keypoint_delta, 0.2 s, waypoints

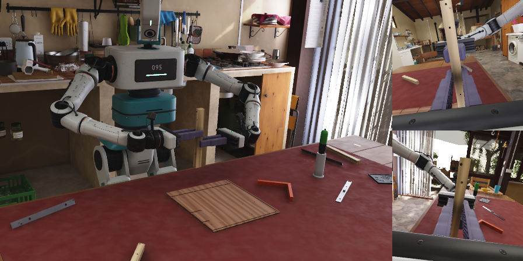R 34 476 1526, 83 0 56, 56 0 -83, 18. L 45 519 1534, -83 0 -55, -55 1 83, 18. Base. Camera 702, 2 29 96, 100 -5 0

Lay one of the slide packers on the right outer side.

R500500500489500517511500484 L501499499509502487489502517
